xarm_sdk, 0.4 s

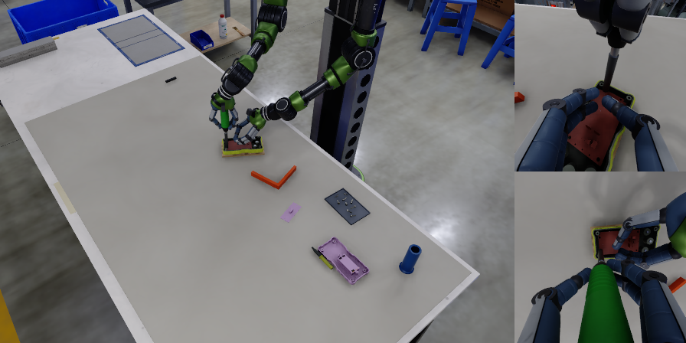R 563 3 910, -1 0 -100, -86 51 1, 19, tips 0 -18 144, 12 17 145, -12 19 146. L 516 20 823, 83 -8 -55, -9 -100 0, 4, tips 0 11 146, 12 -10 147, -12 -10 147. Base. Camera 1236 1101 1995, -42 -55 -73, -80 61 0
right.set_servo_cartesian([562.5, 2.6, 909.5, 179.5, -0.1, -121.0])
right.set_gripper_position(129)
right.move_thumb(0.0, -18.2, 144.4)
right.move_index(11.5, 17.3, 145.4)
right.move_middle(-11.5, 18.8, 146.1)
left.set_servo_cartesian([516.2, 20.3, 823.1, 179.9, -56.4, -5.3])
left.set_gripper_position(24)
left.move_thumb(0.0, 10.8, 145.6)
left.move_index(11.5, -9.9, 146.7)
left.move_middle(-11.5, -9.9, 147.0)
base.move(0.0, 0.0, 0.0)

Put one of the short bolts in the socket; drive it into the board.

right.set_servo_cartesian([560.7, 1.0, 900.5, 179.4, 0.0, -121.0])
right.set_gripper_position(30)
right.move_thumb(0.0, 8.7, 131.4)
right.move_index(11.5, -2.9, 136.6)
right.move_middle(-11.5, -7.1, 134.2)
left.set_servo_cartesian([516.4, 20.2, 823.0, 179.9, -56.4, -5.3])
left.set_gripper_position(27)
left.move_thumb(0.0, 10.2, 145.2)
left.move_index(11.5, -10.1, 146.7)
left.move_middle(-11.5, -10.0, 147.0)
base.move(0.0, 0.1, 0.0)
